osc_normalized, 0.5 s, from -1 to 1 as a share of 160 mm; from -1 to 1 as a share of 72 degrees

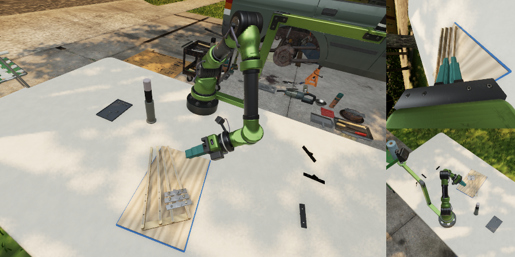R 374 125 73, 33 -74 -59, -63 29 -72, 6. Camera 721 275 562, -66 -29 -69, -47 88 8

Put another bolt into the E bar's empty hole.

[0.132, 0.051, 0.041, 0.258, -0.283, -0.338, 1.00]
